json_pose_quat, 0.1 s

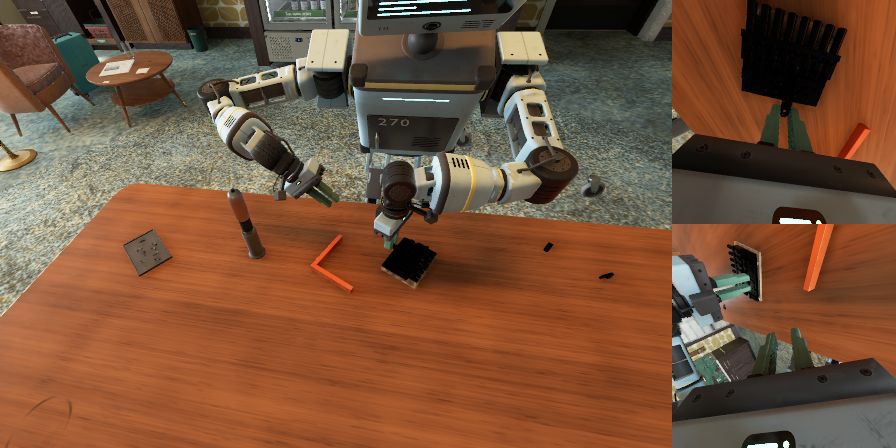R 385 -201 118, 0 71 -71, 0 -71 -71, 20. L 462 -29 57, 0 -1 -100, 88 -47 0, 12. Base. Camera 994 -50 717, -65 -15 -74, -17 98 -5
{"right": {"position": [0.385, -0.201, 0.118], "rotation": [0.382, -0.924, 0.001, -0.001], "gripper": 0.020}, "left": {"position": [0.462, -0.029, 0.057], "rotation": [0.002, 0.858, 0.513, -0.001], "gripper": 0.012}, "base": [0.000, 0.000, 0.000]}

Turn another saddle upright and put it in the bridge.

{"left": {"position": [0.460, -0.027, 0.057], "gripper": 0.010}}
